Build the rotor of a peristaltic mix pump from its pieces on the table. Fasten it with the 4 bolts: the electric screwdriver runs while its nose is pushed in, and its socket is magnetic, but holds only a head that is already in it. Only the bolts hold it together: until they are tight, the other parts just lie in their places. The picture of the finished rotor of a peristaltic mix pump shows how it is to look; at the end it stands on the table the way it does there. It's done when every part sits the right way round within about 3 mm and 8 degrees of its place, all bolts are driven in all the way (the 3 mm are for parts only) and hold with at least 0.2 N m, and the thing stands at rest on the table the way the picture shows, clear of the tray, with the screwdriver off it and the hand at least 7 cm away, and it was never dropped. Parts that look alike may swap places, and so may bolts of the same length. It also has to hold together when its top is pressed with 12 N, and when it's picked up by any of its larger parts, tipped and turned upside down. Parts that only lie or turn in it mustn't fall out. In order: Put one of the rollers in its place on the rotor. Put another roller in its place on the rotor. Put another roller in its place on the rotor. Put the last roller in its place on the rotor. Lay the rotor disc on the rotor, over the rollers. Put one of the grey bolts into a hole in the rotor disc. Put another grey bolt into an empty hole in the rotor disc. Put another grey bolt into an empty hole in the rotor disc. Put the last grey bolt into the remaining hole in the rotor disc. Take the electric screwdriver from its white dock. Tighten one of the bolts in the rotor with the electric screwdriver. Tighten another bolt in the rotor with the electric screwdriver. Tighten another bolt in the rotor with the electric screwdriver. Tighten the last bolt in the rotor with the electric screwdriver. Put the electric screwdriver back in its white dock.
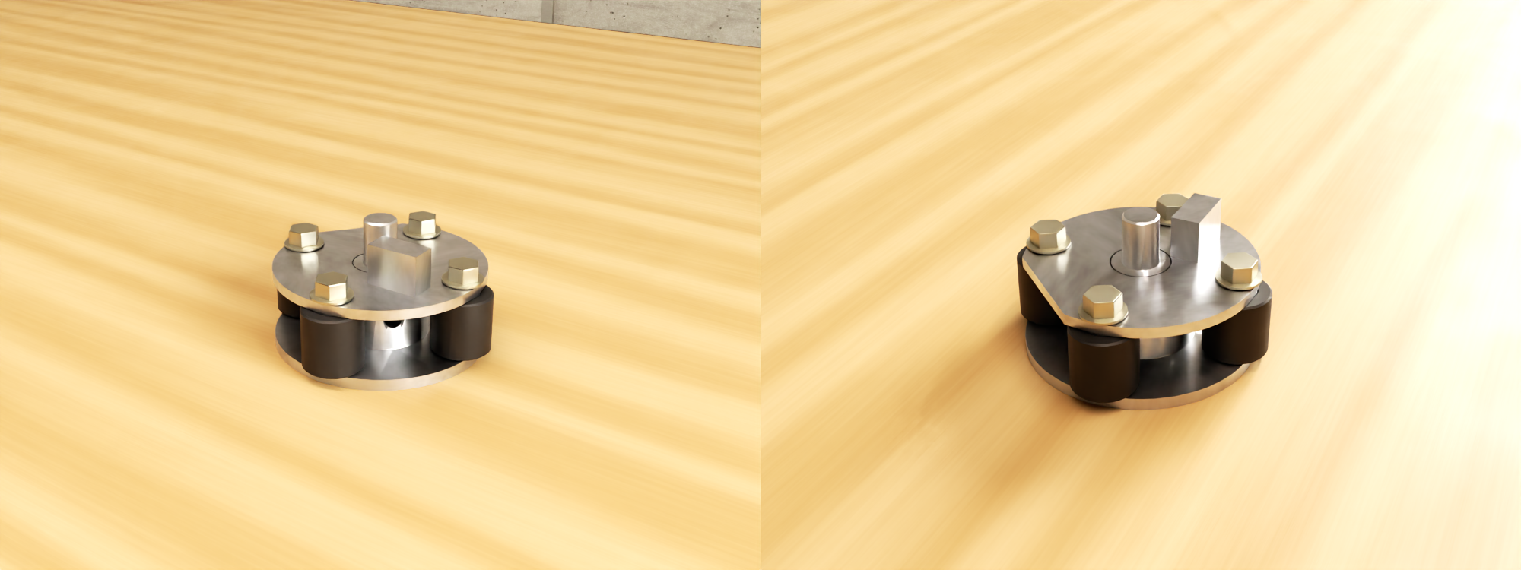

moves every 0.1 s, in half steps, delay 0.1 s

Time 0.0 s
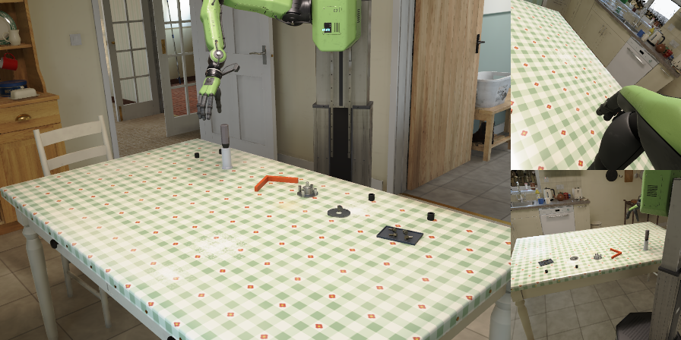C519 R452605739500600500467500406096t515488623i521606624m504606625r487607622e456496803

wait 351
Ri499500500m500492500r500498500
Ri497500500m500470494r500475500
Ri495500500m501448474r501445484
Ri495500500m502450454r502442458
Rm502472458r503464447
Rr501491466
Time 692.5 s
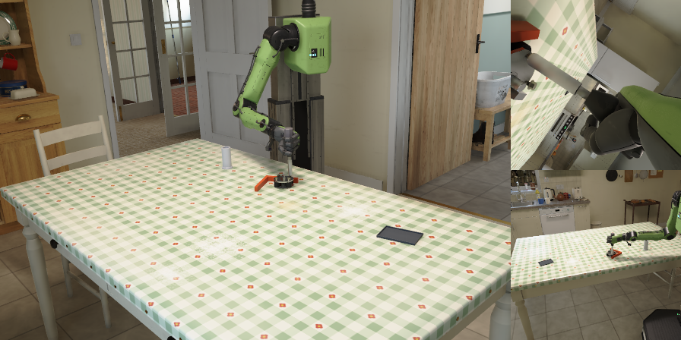C519 R518634702472507404596507473000t535563603i520537569m506536569r491532564e480620821

Rm499508489
hold
hold
hold
hold
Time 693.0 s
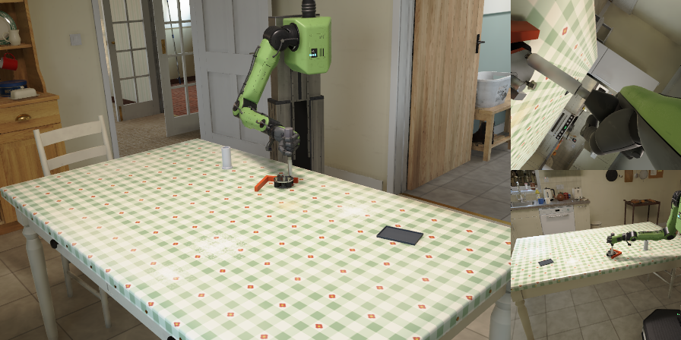C519 R518634702472507404596507473000t535563603i520537569m505536569r491532564e481620821

Rm500508489
hold
hold
Ri502509487
Rm501508489
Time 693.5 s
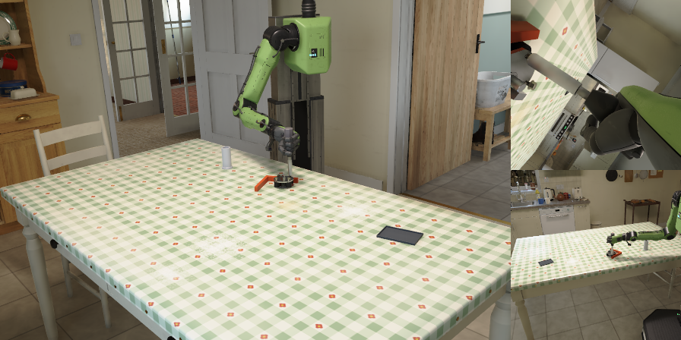C519 R518634702472507404596507473000t535563603i520537569m505536569r491532564e481620821

hold
hold
hold
hold
hold
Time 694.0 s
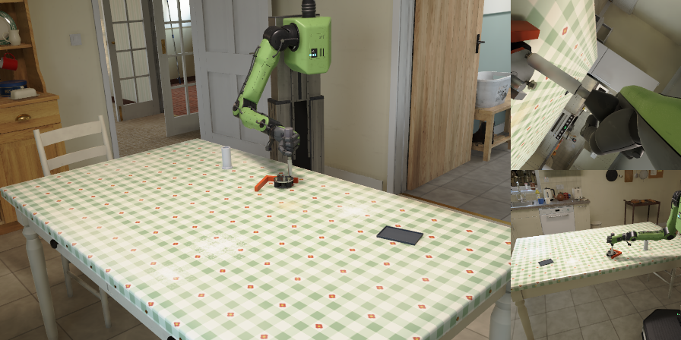C519 R518634702472507404596507473000t535563603i520536569m506536569r491532564e480619821

hold
hold
Ri501509487
Rm500508489
hold
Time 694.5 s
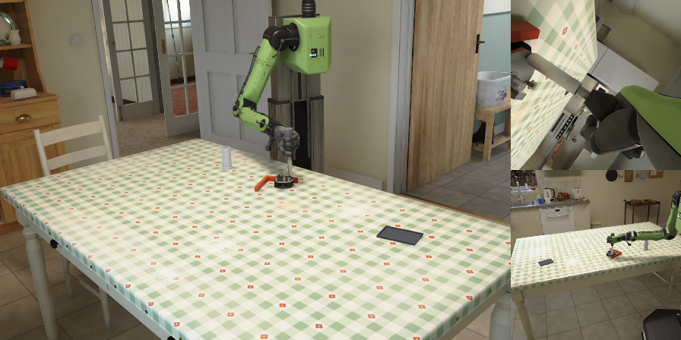C519 R518634702472507404596507473000t535563603i520537569m506536569r491532564e480619821

hold
hold
hold
hold
Rm499508490
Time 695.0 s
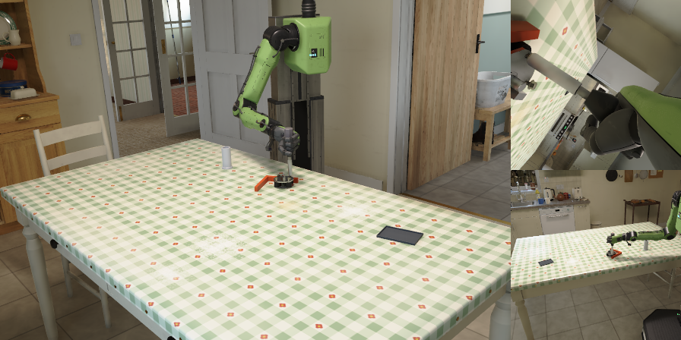C519 R518634702472507404596507473000t535563603i520536569m506536569r491532564e480620821

hold
hold
hold
Rm500508489
hold
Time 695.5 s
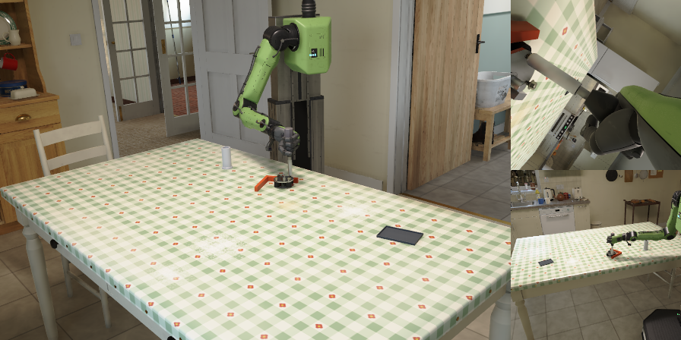C519 R518634702472508404596507473000t535563603i520536569m505536569r491532564e481620821

hold
R490498504
R479498496
R472498492503500500500
R469496489
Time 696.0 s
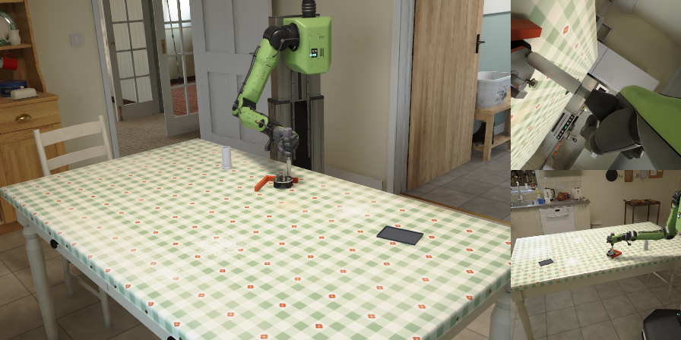C519 R516634701472508404596507472000t535563603i520536569m505536569r491532564e479619821

R470496488
R471498487501502501500m501508489
R473498488
R474498492
R483498503500498500500
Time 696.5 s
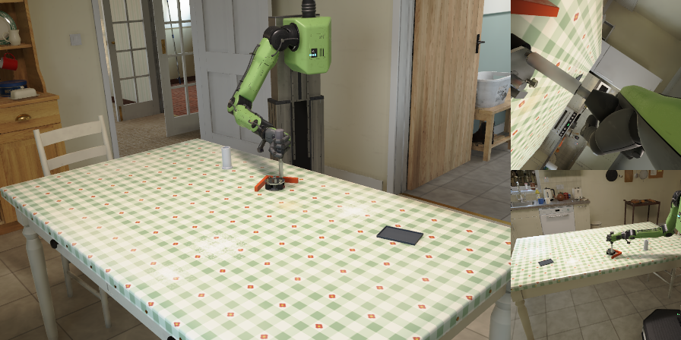C519 R508634697471508405595507471000t535563603i520536569m506536569r491532564e475615817

R492498514500496500500m500508489
R500498520503494500500
R503498523503494500500
R505498524503494500500
R503498523503494500500
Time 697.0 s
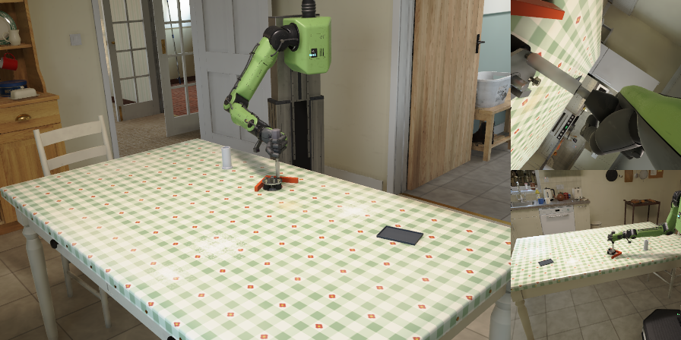C519 R506634700474508404596507475000t535563603i520536569m506536569r491532564e471613819

R502498524503494500500
R502498524501492499500
R503498523501494499500
R503498520503494500500
R502498516m499508489
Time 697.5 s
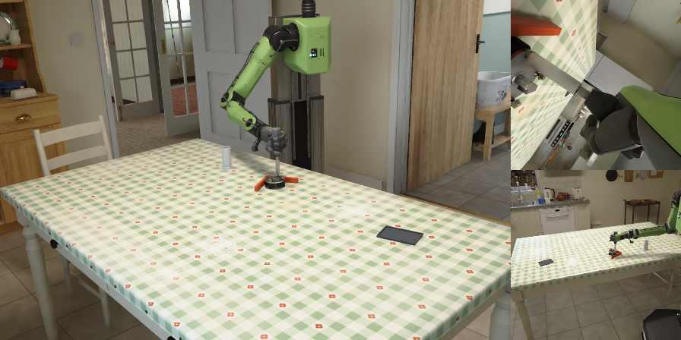C519 R508634705480508402598507480000t535563603i520536569m506536569r491532564e467611822

hold
hold
hold
hold
Rm500508489
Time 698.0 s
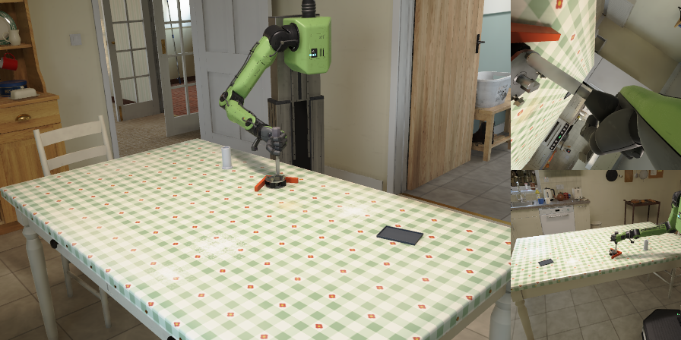C519 R508634706481508402598507482000t535563603i520536569m505536569r491532564e466610823

hold
hold
hold
hold
hold
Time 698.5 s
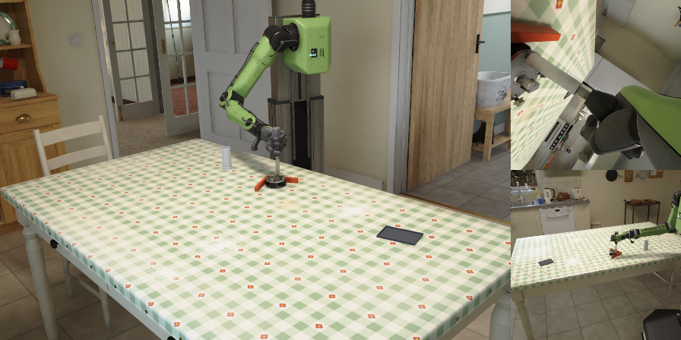C519 R508634706481508402598507482000t535563603i520536569m505536569r491532564e466610823

Ri501510487m501508489
hold
hold
hold
hold
